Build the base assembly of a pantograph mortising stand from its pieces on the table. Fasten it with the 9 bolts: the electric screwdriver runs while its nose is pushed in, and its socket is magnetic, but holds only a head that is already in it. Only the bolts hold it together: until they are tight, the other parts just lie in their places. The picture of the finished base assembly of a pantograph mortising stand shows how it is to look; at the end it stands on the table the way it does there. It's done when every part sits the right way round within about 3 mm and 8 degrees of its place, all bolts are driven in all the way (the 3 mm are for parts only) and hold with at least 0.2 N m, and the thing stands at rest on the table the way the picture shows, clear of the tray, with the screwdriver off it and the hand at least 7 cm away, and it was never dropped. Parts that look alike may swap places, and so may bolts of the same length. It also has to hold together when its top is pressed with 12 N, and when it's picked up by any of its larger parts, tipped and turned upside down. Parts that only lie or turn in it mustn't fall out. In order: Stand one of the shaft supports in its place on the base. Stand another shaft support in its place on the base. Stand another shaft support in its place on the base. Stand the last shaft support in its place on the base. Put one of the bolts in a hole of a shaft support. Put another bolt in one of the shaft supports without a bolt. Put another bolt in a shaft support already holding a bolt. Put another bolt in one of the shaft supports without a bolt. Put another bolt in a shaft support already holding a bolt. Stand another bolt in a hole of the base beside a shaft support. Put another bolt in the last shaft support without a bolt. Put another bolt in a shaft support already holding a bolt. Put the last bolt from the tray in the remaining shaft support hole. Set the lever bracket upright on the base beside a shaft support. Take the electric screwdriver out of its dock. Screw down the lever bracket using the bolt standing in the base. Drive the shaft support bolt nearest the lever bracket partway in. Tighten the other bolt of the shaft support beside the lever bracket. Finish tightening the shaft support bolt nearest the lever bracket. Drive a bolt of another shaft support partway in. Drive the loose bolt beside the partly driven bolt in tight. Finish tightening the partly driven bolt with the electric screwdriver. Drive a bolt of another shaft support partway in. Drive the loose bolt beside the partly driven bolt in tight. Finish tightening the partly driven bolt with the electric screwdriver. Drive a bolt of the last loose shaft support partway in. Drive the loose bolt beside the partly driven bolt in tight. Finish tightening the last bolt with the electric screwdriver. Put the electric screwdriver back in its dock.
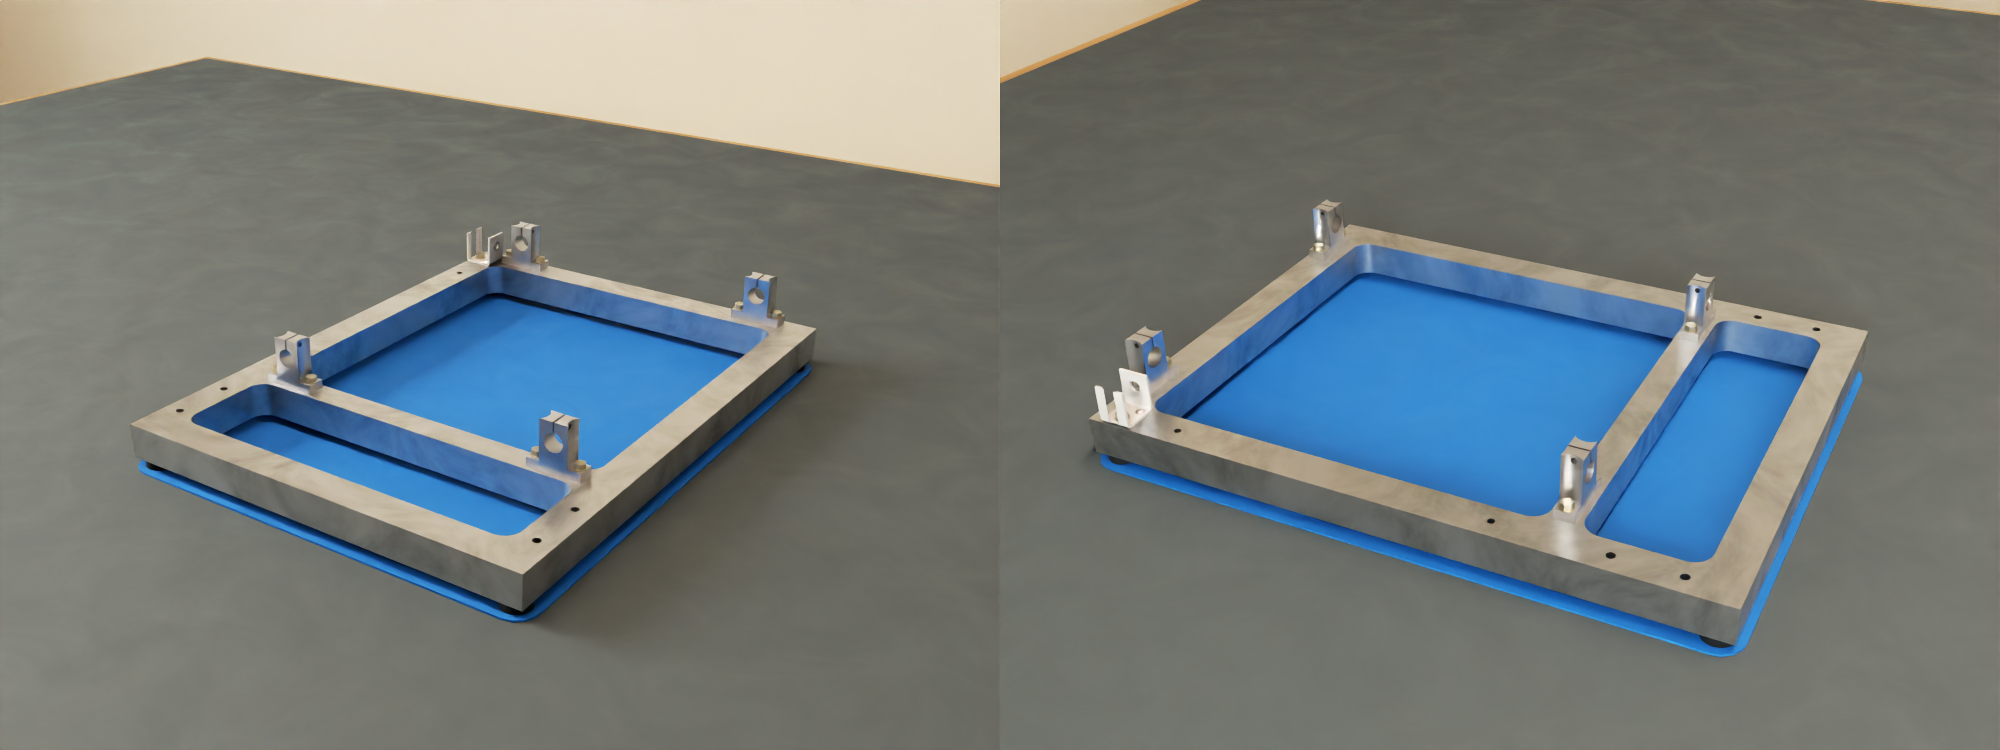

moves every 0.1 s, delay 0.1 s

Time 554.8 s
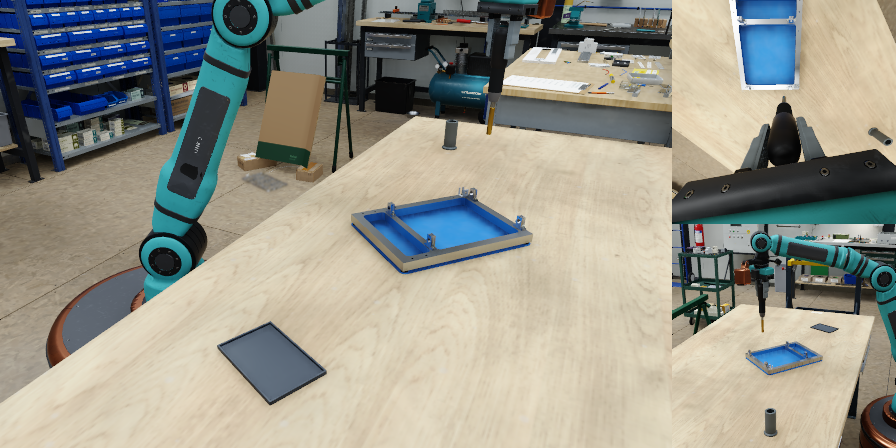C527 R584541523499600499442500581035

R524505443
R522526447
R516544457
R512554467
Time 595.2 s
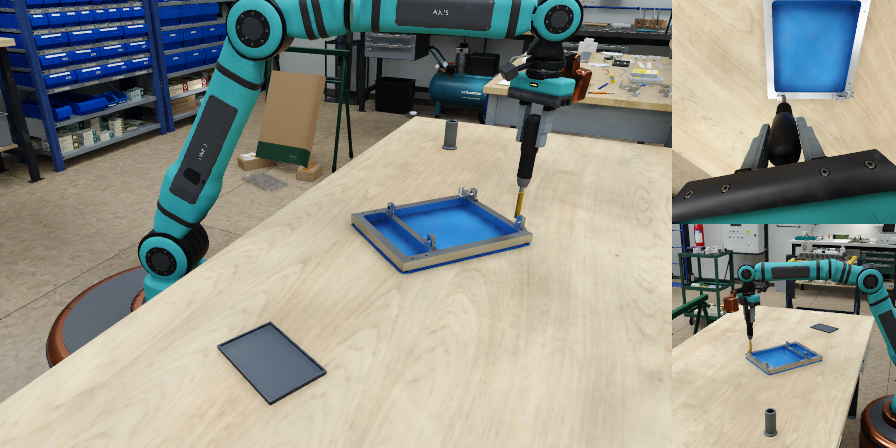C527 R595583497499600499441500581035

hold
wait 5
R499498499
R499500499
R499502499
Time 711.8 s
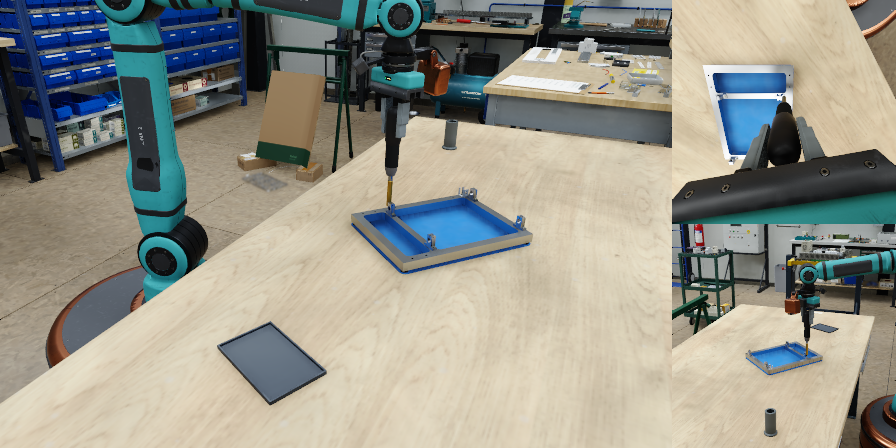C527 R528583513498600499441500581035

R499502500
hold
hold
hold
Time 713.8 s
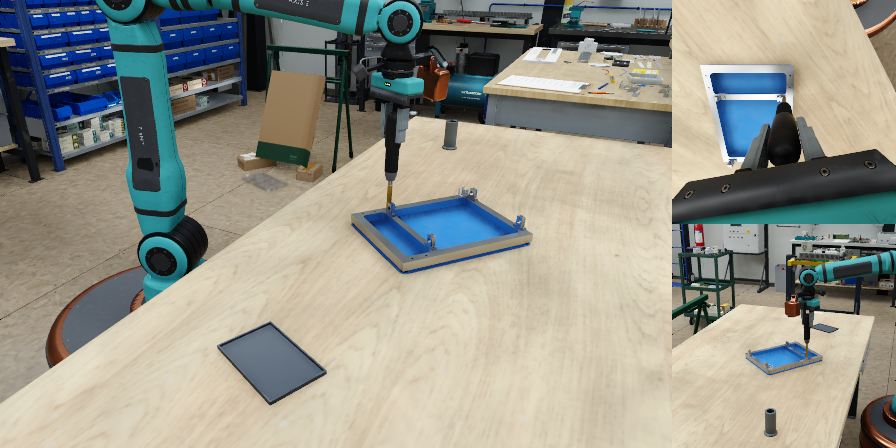C527 R528586513499600499441500581035

hold
hold
R499502501
hold
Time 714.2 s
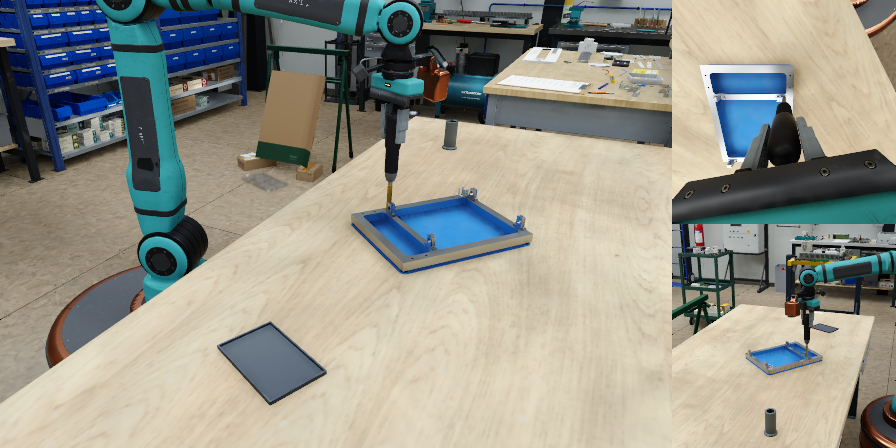C527 R528586513498600499441500581035

R499503501
hold
hold
R499502500
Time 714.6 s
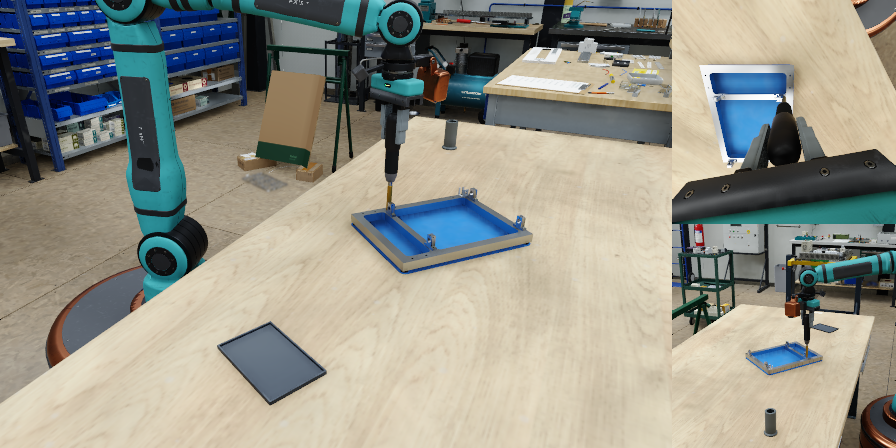C527 R528586513498600499441500581035

hold
R499503500
hold
hold
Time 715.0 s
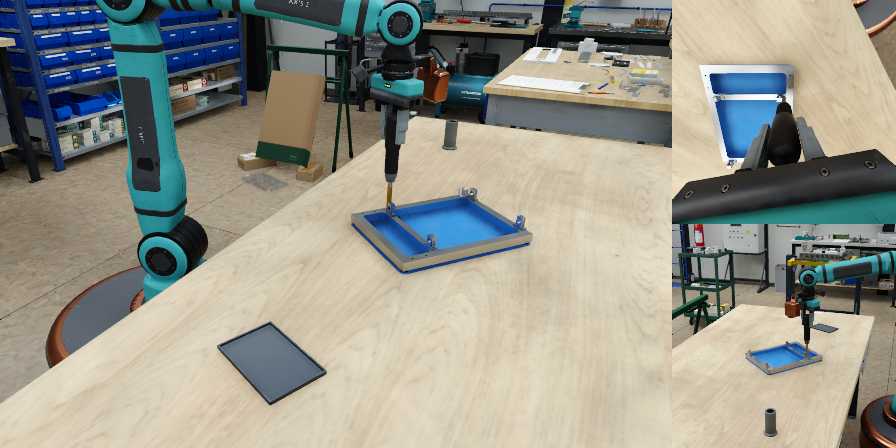C527 R528586513499600499441500581035

hold
hold
hold
R499503500
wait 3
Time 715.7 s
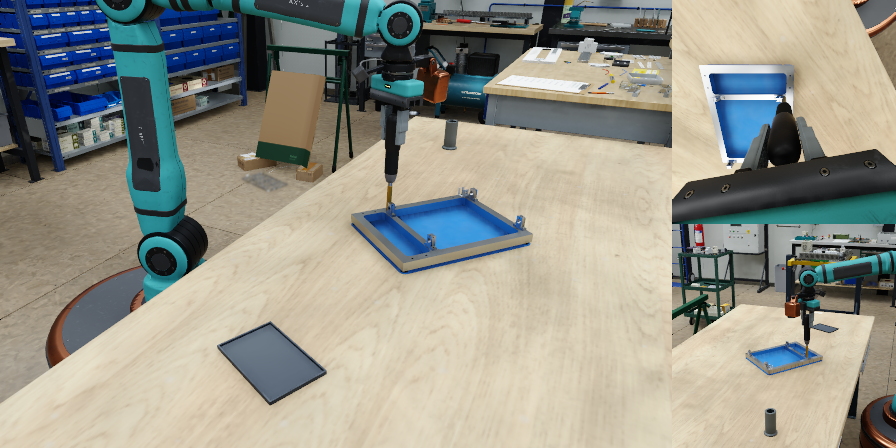C527 R528587513499600499441500581035

hold
hold
hold
hold
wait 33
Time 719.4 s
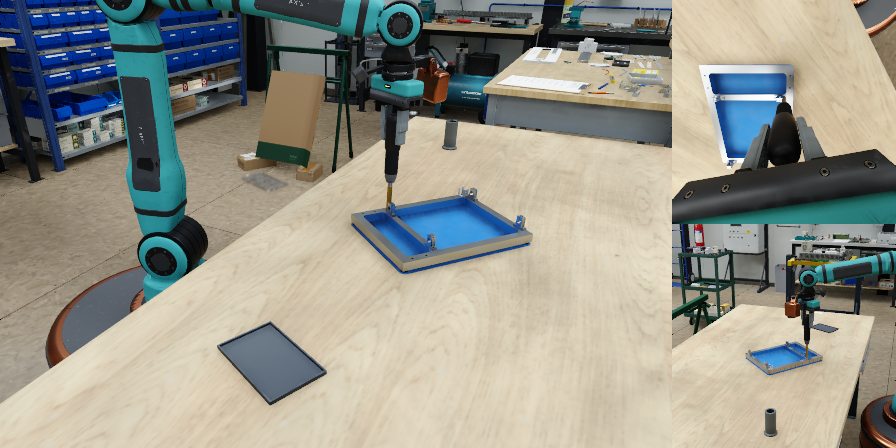C527 R528587513499600499441500581035

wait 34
R499499501
R499494501
R498484501
R498473501
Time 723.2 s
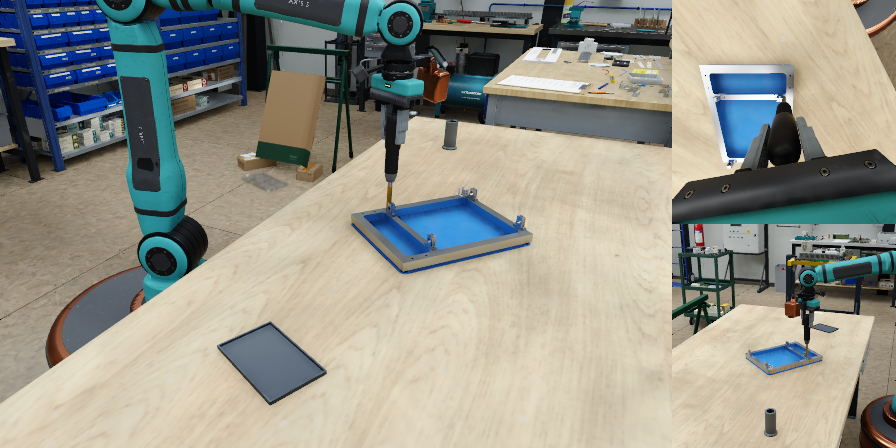C527 R528586513498600499441500581035

R500458505
R504446512
R509442522
R514442532
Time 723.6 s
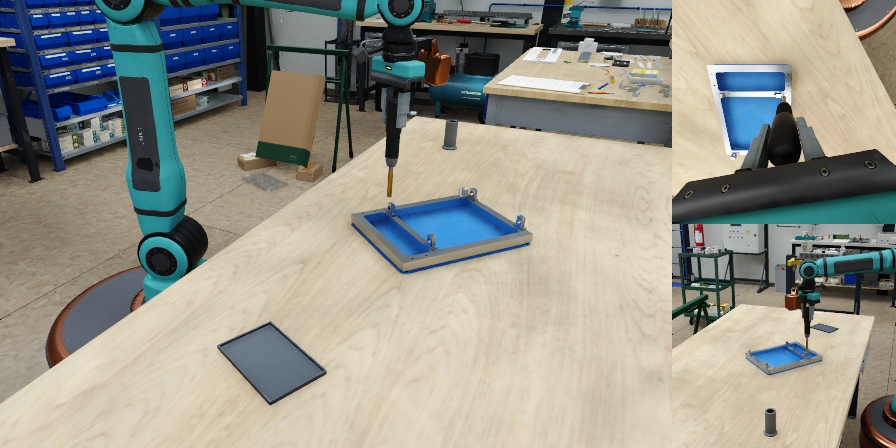C527 R529573515499600499441500581035

R518447542
R522452550
R525460556
R526465559
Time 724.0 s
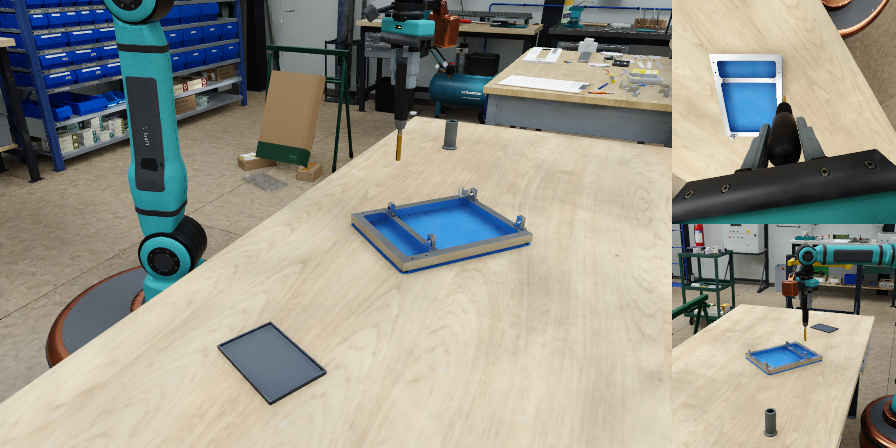C527 R534558526498600499441500581035

R527472561
R527476562
R528480564
R527483566
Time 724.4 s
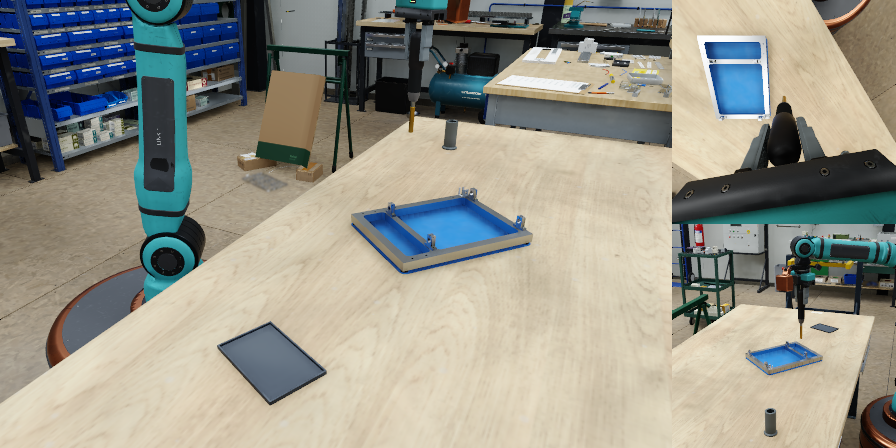C527 R544547548499600499441500581035

R528486568
R529488568
R529489568
R528491569
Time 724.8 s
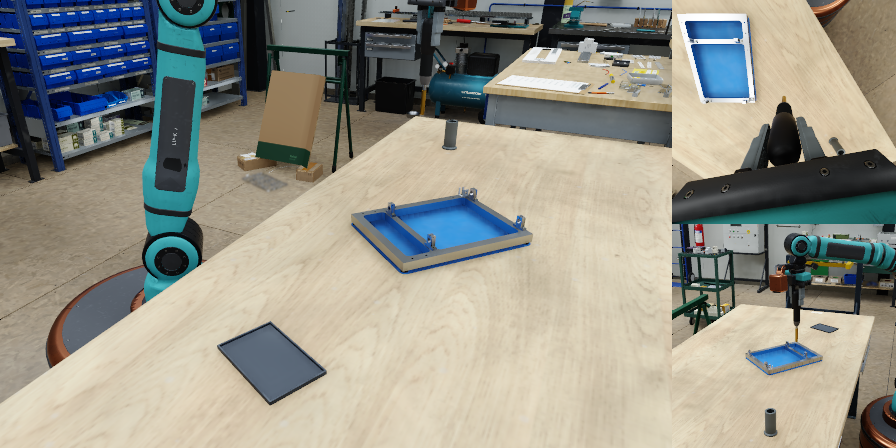C527 R554543570499600498441500581035

R528493568
R529495567
R530497566
R530499567
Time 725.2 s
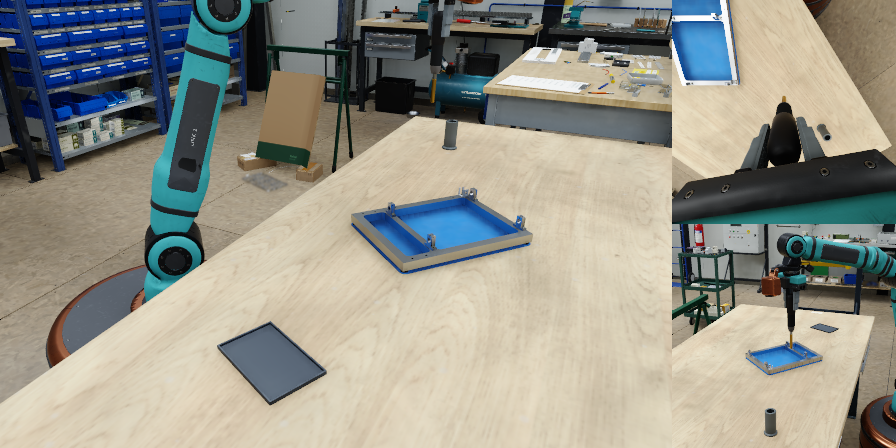C527 R564541592499600499441500581035

R529502568
R528505568
R527509567
R526512565
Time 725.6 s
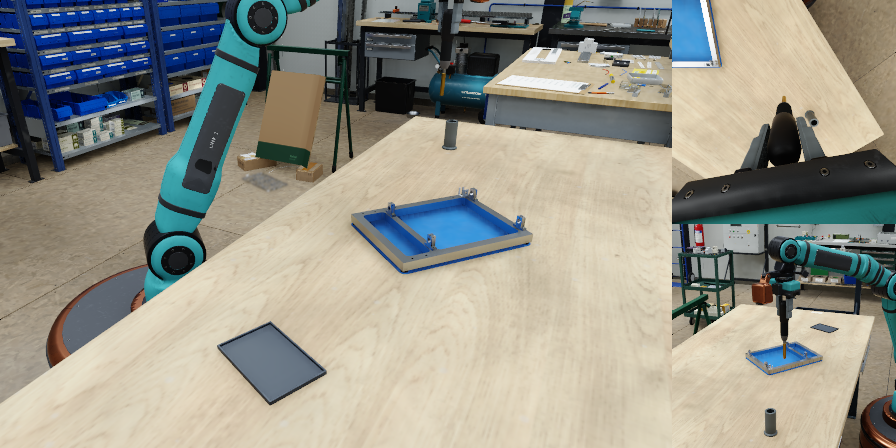C527 R574543614499600499441500581035

R526516563
R526520562
R526526557
R524532552
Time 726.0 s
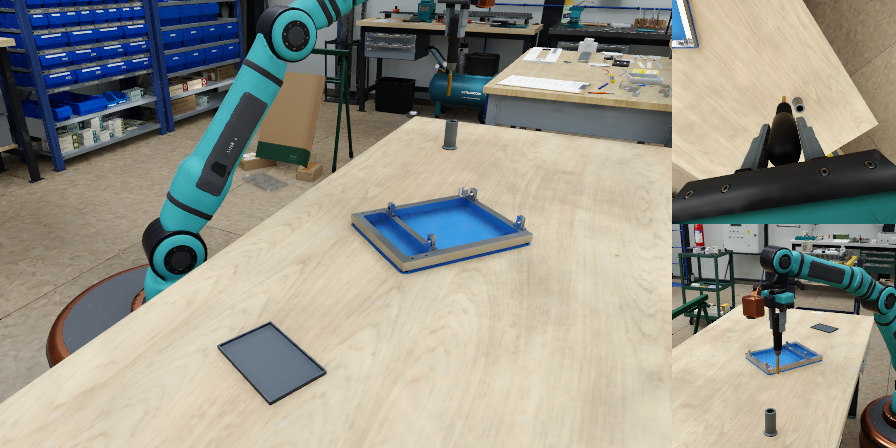C527 R583549635499600499441500581035

R519536541
R512537530
R506531517
R501523508
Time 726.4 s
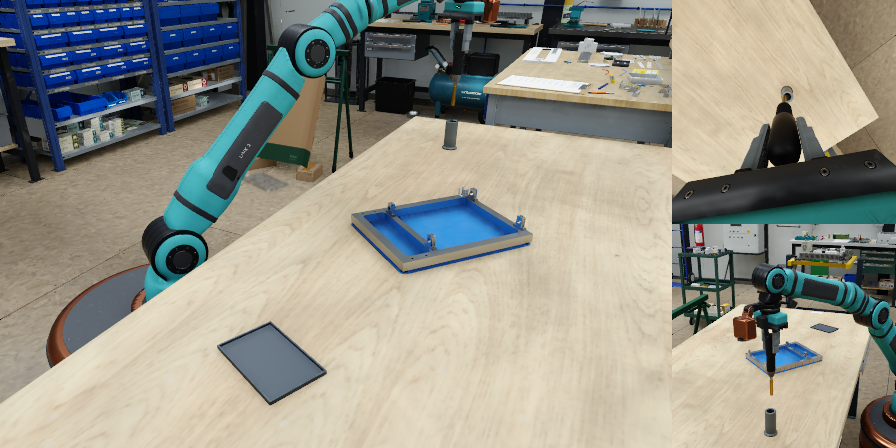C527 R589559648499600499441500581035

R499513503
hold
hold
hold
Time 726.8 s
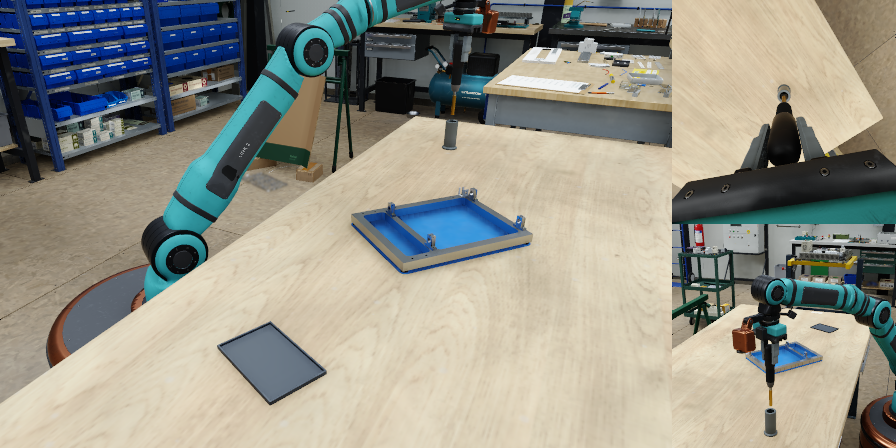C527 R590566650499600499441500581035

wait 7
R499498499
R499501499
R499506499
R499511499
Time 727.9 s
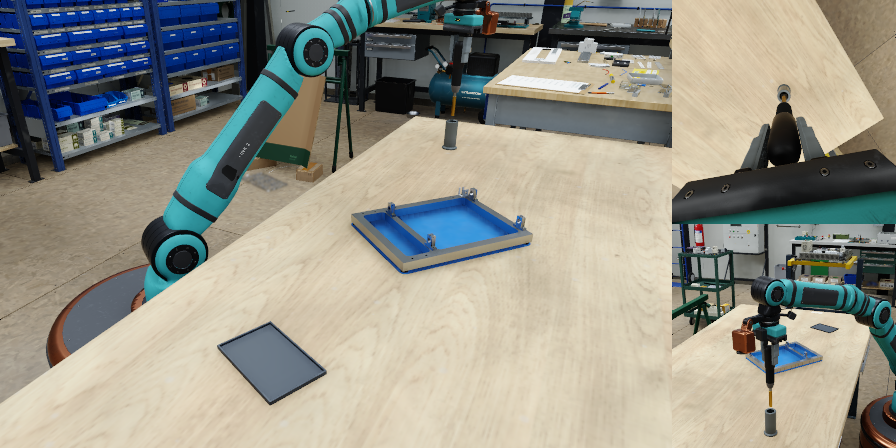C527 R590567650499600499441500581035

R499515499
R499519499
R498524499
R498529500
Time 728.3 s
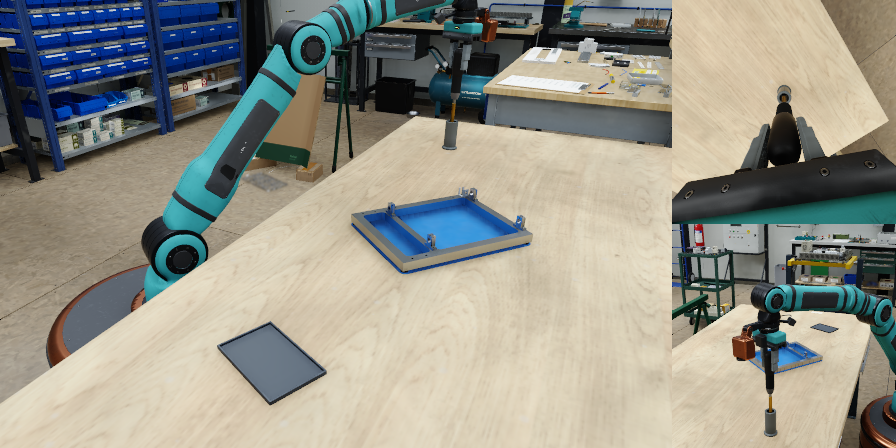C527 R590574650499600499441500581035

R498532500
R498532499
R499528499
R499520499
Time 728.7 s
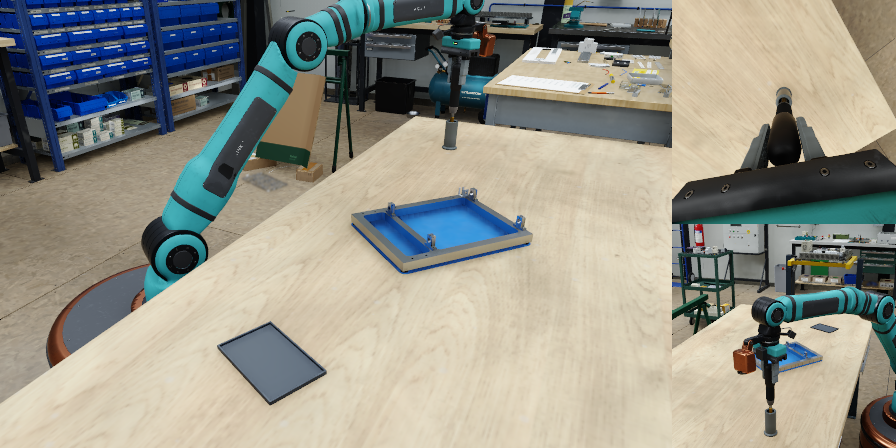C527 R590585650499600499441500581035

R499513499
R498507499
R498504499
hold
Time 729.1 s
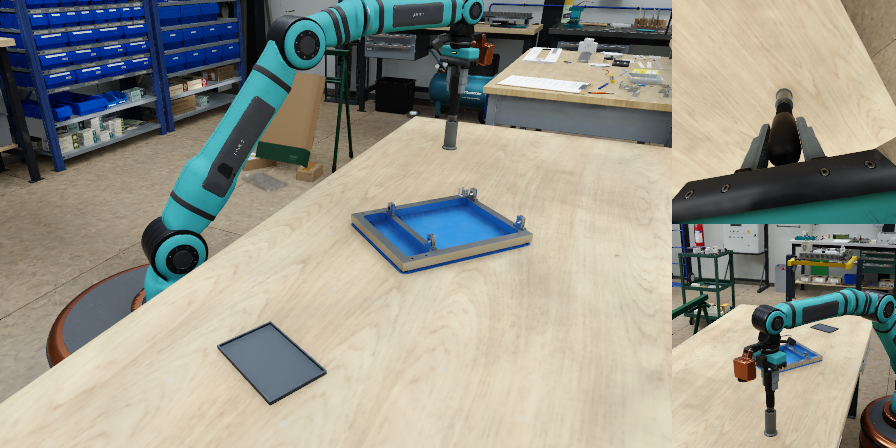C527 R590590650499600499441500581035

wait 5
R499498500
R499499500
R499501500
R498502499
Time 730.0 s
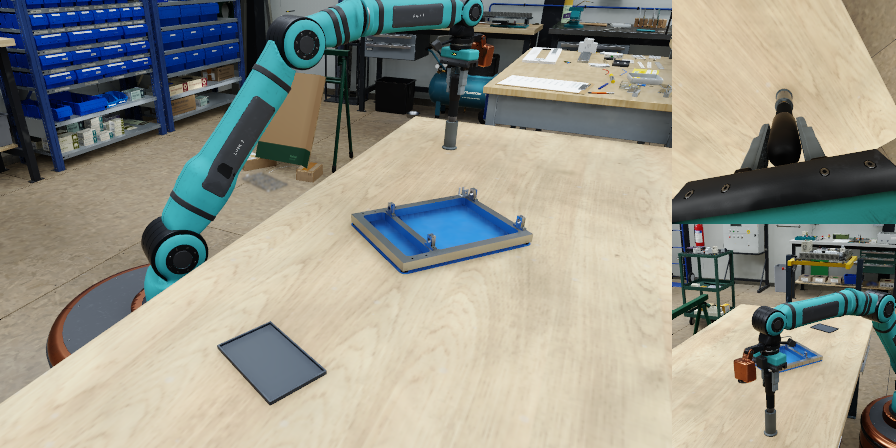C527 R590590650499600499441500581035

R498502499
R499502499
R499497499
hold
